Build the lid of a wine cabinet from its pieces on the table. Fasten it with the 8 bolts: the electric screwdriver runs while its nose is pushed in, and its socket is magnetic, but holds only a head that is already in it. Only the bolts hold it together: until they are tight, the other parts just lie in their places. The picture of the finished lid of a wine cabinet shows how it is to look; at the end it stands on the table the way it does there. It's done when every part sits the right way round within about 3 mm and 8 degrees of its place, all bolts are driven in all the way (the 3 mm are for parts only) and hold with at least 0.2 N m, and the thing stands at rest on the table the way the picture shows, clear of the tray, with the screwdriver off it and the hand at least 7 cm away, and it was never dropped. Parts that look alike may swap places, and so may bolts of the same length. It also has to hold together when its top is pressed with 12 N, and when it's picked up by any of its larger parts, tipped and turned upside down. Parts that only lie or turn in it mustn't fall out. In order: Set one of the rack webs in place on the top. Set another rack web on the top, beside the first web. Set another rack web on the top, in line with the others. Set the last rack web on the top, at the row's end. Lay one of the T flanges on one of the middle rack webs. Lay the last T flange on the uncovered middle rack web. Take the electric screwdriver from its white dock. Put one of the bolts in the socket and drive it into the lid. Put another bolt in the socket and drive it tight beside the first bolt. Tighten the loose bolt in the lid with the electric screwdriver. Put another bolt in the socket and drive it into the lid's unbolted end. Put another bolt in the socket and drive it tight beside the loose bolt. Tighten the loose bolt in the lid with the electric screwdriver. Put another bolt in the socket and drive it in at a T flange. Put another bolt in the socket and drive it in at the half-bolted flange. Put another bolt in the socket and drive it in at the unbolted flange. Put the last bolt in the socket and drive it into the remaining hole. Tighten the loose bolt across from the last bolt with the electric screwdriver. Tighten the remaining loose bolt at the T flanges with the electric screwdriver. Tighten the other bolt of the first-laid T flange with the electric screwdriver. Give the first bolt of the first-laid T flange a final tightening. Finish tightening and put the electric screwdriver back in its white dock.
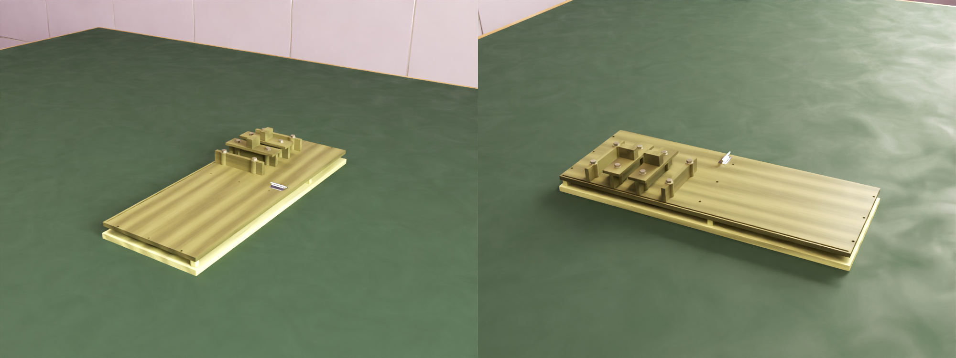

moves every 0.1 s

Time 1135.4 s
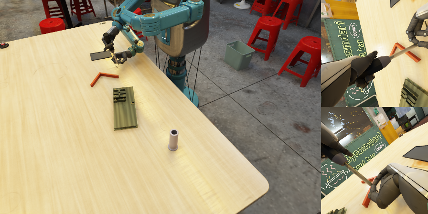C545 R432694545485520403401504516000t518539606i519552608m507545564e428654637 L430660523512564424599485503000t567404578i521469572m505471560e490611502

L495500500502516505500
L495500500502516505500
L495500500502516505500
L495501500502516504500
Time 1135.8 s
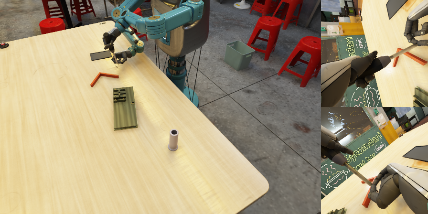C545 R432694545485520403401504516000t518539606i519552608m507545563e428654637 L427660523490566425598492480000t567404578i521469572m505471560e497611496

Ri501496498 L495501501502516504500
R500499499 L495500502502517505500
R500499499t501505497 L495500502502517505500
L495500502502516505500
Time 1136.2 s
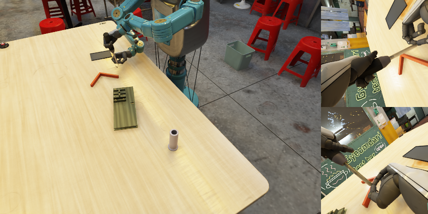C545 R432694545485520403401504516000t518539606i520551608m507545563e428654637 L424660524469566432590499457000t567404578i521469572m505471560e505612490

L495500502502516505500
L495500503502516505500
L495499502502515505500
R500500500 L497499501502510503500
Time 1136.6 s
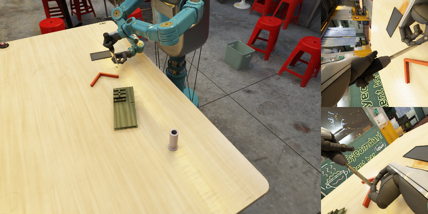C545 R432694545485520403401504516000t518539606i520552608m507545563e428654637 L421660525450565442578505438000t567404578i521469572m505471560e512614485

hold
hold
hold
R500499500
hold
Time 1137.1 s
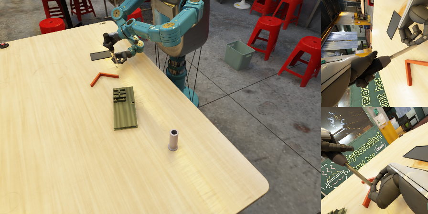C545 R431694545485520403401504516000t518539606i520552608m507545563e428654637 L421660525447565445576507435000t567404578i521469572m505471560e513614485

hold
L500498500
L500497500
L500496500
L500496500
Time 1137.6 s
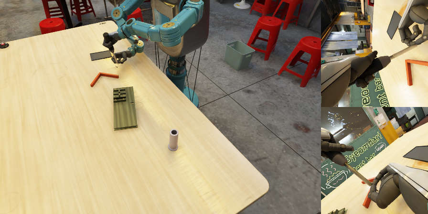C545 R431694544485520403401504516000t519539606i520552608m507545563e427654637 L421659525447565445576507435000t567404578i521469572m505471560e513613485

L500496499
hold
hold
hold
hold
